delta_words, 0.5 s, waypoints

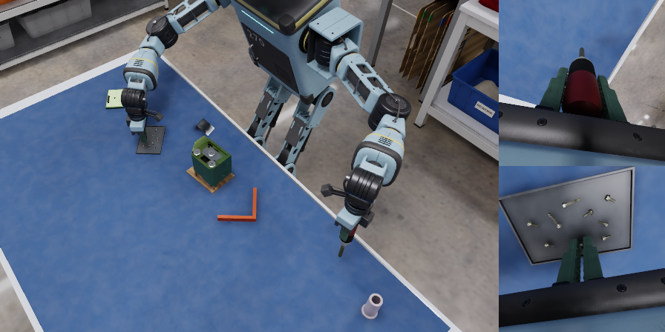R -404 1307 1186, 0 100 0, 1 0 -100, 6. L 276 1056 624, 0 100 0, 66 0 75, 37. Base. Camera 1329, 1 78 63, 100 -1 0

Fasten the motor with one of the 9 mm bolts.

R right 3 down 8 open 15 L up 1 close 10
